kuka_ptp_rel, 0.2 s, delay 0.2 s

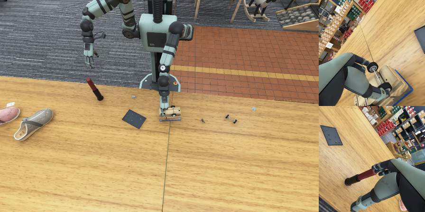R joints 165 -11 -56 114 -52 -24 -10, 432 -360 286, 0 0 -100, 100 0 0, 81, tips 13 -10 103, 18 89 104, 3 89 105, -11 90 102. L joints 133 -13 10 82 15 -15 19, 637 100 108, 0 0 -100, -98 -18 0, 44, tips 13 -2 105, 13 -79 107, 5 -38 52, -8 -36 46. Torso joints 605. Base. Camera 1100 144 983, -48 -7 -87, -12 99 -1

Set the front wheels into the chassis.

L: PTP_REL {A1 -0.68, A2 -0.08, A3 -0.08, A4 -0.04, A5 0.04, A6 0.62, A7 0.13}
L: GRIP(29.4)
